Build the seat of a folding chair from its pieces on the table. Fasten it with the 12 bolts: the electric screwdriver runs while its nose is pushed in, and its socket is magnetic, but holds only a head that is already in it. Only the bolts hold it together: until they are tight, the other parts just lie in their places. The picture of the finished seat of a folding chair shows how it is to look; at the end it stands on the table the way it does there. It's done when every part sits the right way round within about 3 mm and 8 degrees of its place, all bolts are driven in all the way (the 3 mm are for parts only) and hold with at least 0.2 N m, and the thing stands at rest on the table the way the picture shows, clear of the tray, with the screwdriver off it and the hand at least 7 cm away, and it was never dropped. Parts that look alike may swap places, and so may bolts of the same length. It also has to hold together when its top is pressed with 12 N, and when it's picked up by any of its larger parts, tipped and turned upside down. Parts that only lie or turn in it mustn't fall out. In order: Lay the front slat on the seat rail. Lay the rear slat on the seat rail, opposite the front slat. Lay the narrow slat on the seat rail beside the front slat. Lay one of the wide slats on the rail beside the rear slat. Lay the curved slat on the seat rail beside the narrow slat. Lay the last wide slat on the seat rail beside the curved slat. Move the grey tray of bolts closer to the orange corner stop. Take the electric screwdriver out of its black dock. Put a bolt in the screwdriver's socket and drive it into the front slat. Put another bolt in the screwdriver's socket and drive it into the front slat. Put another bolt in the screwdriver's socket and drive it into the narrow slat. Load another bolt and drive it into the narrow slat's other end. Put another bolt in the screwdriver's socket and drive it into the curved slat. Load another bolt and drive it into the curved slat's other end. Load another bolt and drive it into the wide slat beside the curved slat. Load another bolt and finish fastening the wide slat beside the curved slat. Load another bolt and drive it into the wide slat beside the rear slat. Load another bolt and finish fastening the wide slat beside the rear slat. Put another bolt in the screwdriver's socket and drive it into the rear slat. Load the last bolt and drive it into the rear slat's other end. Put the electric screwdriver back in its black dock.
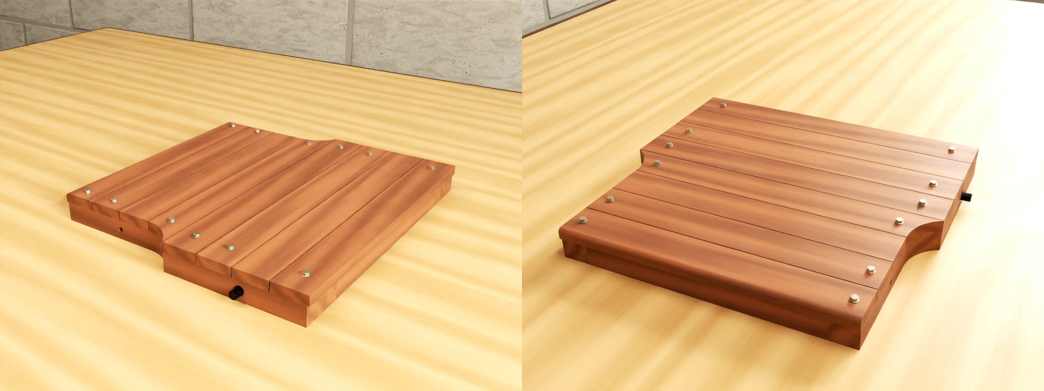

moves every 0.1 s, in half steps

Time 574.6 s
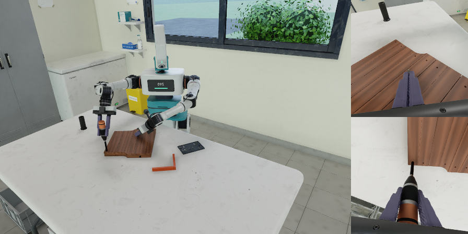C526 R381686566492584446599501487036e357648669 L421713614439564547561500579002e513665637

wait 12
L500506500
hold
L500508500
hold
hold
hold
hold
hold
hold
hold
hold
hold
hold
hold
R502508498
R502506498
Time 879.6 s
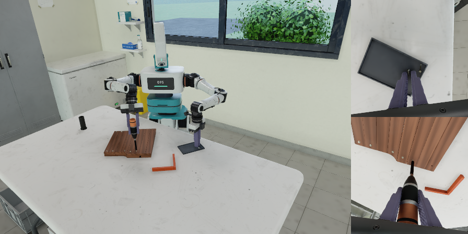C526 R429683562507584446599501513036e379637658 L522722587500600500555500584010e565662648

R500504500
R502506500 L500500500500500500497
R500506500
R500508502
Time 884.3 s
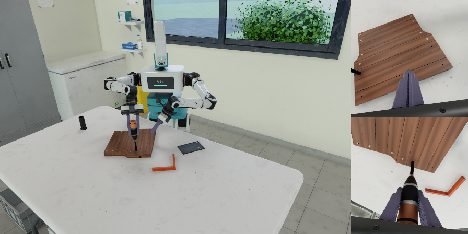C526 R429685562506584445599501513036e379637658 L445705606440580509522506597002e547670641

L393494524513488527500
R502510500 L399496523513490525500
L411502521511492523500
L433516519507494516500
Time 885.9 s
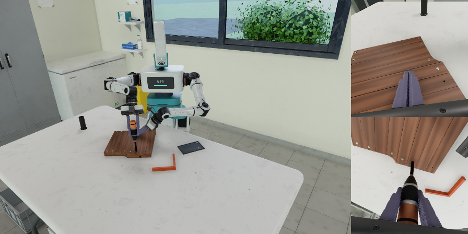C526 R428686562507584446599501513036e379638658 L420713613424564510514500599002e535684643

hold
hold
R502510500
hold
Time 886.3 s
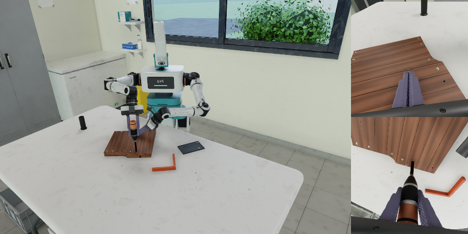C526 R428686562506584446599501513036e379638658 L420713613424564510514500599002e535684643

hold
hold
hold
hold
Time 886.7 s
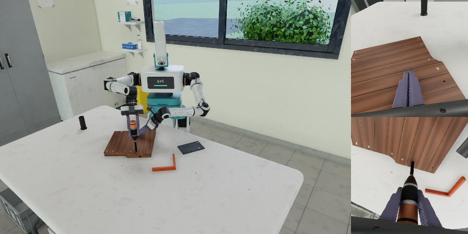C526 R428686562507584446599501513036e378638658 L420713613424564510514500599002e535684643

hold
hold
hold
hold
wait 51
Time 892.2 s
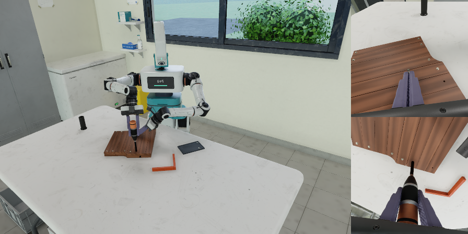C526 R428686562506584446599501513036e378638658 L420713613424564510514500599002e535684643

hold
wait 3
R502508500
R502506500
R502500498
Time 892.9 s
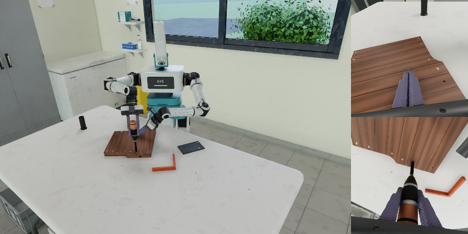C526 R428686562507584446599501513036e378638658 L420713613424564510514500599002e535684643

R504492498
R504480500
R502456504
R499438512
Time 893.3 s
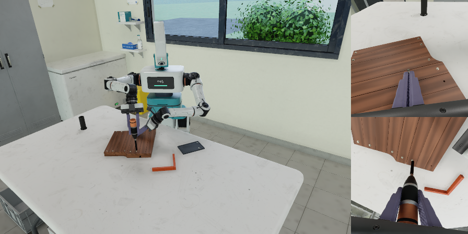C526 R429682563507584446599500513036e379636658 L420713613424564511514500599002e535684643

R493434526 L502496500
R492434544 L502484498502500500500
R489434565 L500466498502502506500
R488440583 L498456498503506514500
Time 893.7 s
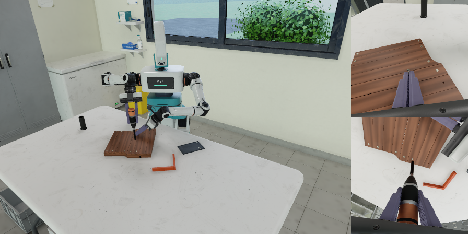C526 R427668572507584445599500513036e373629662 L421710612423563512514499599002e536683643

R485444591 L498454494507512524500
R485448593 L499458490510516535500
R485454591 L499466488512520541500
R486458585 L499474488514520545500
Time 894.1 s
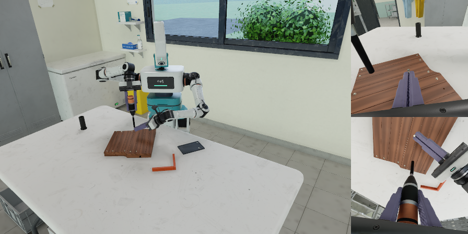C526 R424656591507583445599500513036e362623671 L420701610413542525526497597002e533687644

R486476569 L501478488512518543500
R489496550 L501482490508514536500
R494514530 L500488492507510526500
R497522514 L500492494505506516500
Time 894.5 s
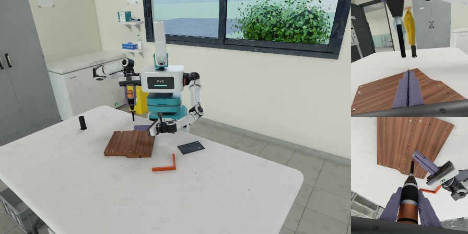C526 R422654603507584445599500513036e356622676 L421697608408514537537499593002e524690646

R500522506 L500494498502504508500
R502518502
hold
hold
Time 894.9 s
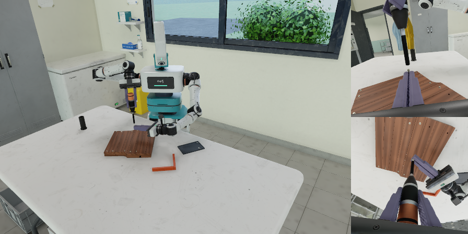C526 R422658603507584446599500513036e356624676 L421696608408511539539499592002e522690645

hold
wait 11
R500500502
R498504500
R498508500
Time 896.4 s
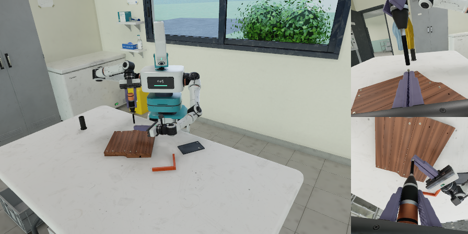C526 R422659603507584446599500513036e355624676 L421696608408511539539499592002e522690645

R500512500
R502514500
R502514500
R500512500
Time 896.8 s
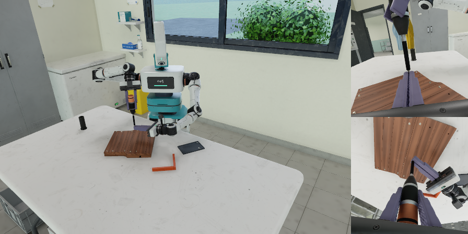C526 R422662603507584446599500513036e355626676 L421696608408511539539499592002e522690645

R500512502
R500516502
R500514500
R500512500
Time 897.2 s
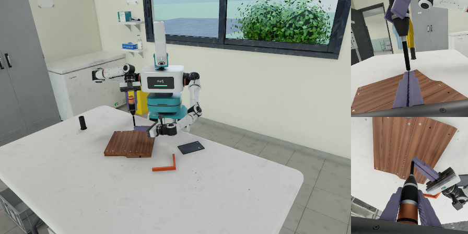C526 R422664603507584446599500513036e354626676 L421697608409512539539499592002e522690645

hold
hold
R500504500
R500500498
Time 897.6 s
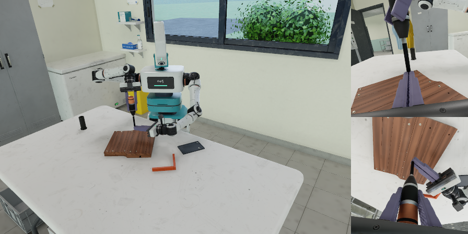C526 R422664603507584446599500513036e354627676 L421696608409512539539499592002e522690645

R502498500
R502498500
hold
hold
